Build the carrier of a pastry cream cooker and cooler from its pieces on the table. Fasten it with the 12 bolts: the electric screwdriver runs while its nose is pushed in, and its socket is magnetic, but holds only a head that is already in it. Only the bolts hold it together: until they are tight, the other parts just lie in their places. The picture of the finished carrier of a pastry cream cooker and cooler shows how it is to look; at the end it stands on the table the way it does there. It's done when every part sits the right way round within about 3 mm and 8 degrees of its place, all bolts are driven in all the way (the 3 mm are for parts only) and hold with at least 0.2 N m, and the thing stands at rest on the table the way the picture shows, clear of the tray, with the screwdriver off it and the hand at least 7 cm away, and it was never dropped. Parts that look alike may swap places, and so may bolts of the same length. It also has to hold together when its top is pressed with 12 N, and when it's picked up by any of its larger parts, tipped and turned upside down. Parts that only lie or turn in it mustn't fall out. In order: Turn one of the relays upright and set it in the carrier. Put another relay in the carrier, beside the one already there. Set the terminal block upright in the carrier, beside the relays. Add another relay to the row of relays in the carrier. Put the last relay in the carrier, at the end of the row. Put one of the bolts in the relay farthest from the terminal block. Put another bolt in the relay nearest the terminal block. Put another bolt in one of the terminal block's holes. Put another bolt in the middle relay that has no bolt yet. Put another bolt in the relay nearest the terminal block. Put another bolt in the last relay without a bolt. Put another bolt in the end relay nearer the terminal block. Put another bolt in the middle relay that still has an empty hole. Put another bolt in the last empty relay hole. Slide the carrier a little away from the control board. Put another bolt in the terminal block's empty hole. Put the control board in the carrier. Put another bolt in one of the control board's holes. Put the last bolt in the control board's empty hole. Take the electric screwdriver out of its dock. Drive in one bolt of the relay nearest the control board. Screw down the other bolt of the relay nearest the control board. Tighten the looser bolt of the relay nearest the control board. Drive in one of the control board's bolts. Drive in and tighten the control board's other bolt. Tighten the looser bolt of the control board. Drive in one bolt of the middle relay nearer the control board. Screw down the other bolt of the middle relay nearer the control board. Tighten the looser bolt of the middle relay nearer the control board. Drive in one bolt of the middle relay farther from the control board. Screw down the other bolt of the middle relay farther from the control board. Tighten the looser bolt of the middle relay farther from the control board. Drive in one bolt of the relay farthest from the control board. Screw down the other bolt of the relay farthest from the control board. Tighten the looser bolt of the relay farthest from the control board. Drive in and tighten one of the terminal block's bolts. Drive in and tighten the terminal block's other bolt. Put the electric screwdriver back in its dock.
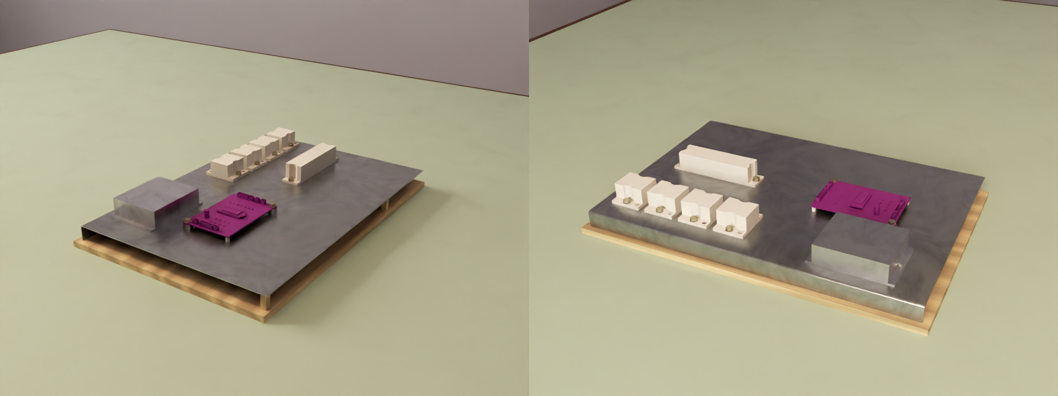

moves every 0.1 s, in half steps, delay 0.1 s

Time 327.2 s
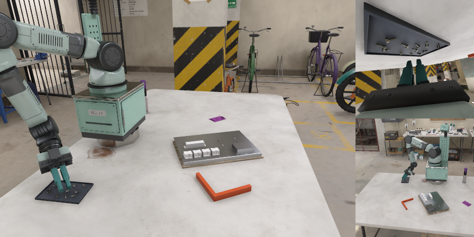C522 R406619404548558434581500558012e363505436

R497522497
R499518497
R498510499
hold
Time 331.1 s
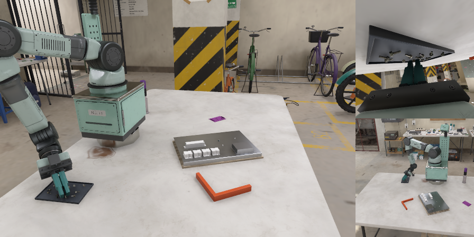C522 R405624404548558434581500558006e367509431

R500490500
R505480498501498503500
R514470497503496503500
R531468493509494506500
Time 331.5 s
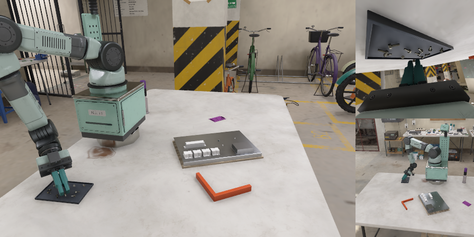C522 R406621404548559435581500559006e368507432

R552476488513490510500
R569482484516484513500
R576486481519482516500
R575490484521482519500
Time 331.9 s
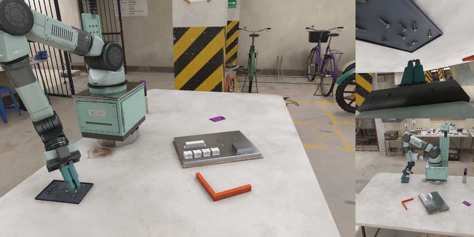C522 R418616401548569446575500566006e380496429

R570492491519482518500
R568490501515478517500
R570488515514474519500
R570490525514472519500
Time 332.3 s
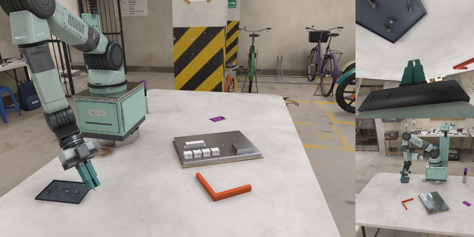C522 R433614400545581462564500577006e398486426

R567494533514470519500
R564496540512468518500
R560496545510466519500
R556498548510466519500
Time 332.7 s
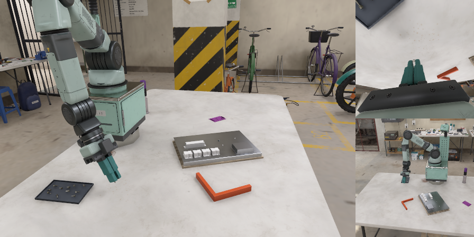C522 R448612409538591482542500591006e416479428

R552498548508468518500
R552500553506466517500
R550498554504466517500
R548498553504466517500
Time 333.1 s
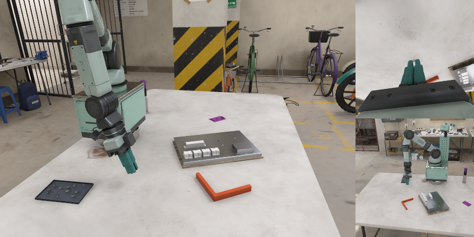C522 R458612418530595493521500598006e426476430

R549498551502466516500
R549496551502464518500
R547494549500466517500
R546496546499466514500
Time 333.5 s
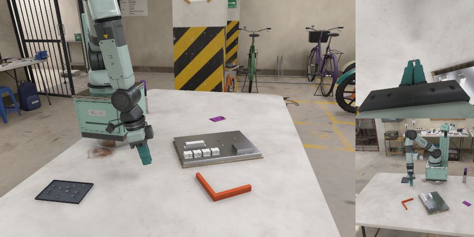C522 R468611429518598501496500600006e441474435

R546498546499464514500
R543498543497464514500
R543498543496464516500
R540498540495466513500
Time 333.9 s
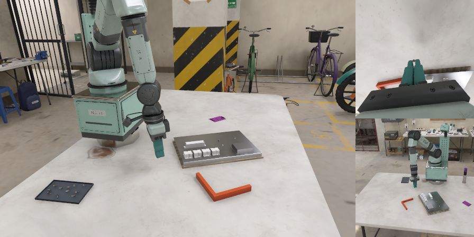C522 R478611439507600502470500595006e455472442

R542500540495464513500
R542502536493464512500
R542502534493464512500
R543502532494464510500
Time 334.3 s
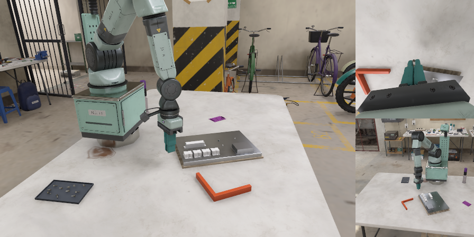C522 R487611447497600498445500584006e467473450

R542502530492466510500
R543502528490464509500
R543502528491464507500
R542502525491464507500
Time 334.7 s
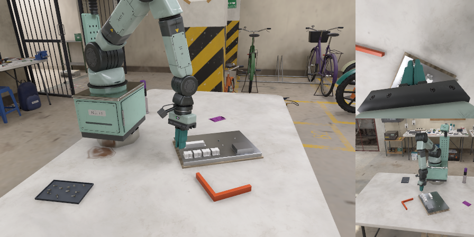C522 R496611453492599490425500566006e476474458

R542502523491464507500
R542502523491464505500
R541504521490464505500
R540504518490462505500
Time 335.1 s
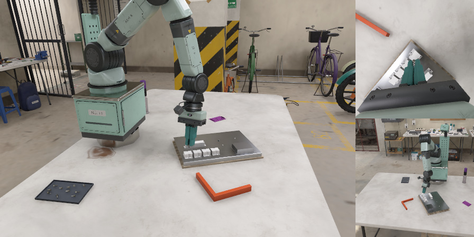C522 R505611458491598481410500544006e483477465

R543506517490462503500
R545504518490464503500
R547502518488464502500
R546502520488464502500
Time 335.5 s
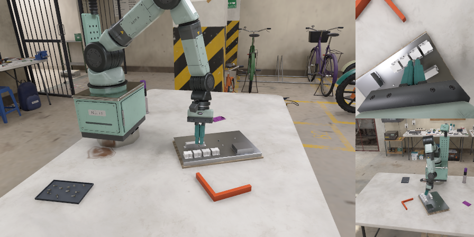C522 R515612462495596472402500518006e489479472

R544502519489464500500
R540504518490466498500e517512528
R536508517490470498500
R530514512492476499500
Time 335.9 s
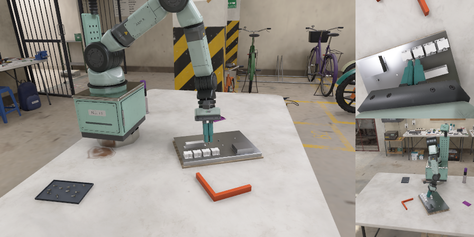C522 R524613466503593464400500492006e494482479

R521520506496484500500
R514524501498490499500
R505520498
R501514498
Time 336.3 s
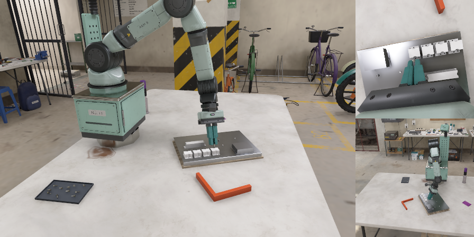C522 R528617467507592461402500481006e497486482

hold
hold
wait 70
R497502497
R493504495
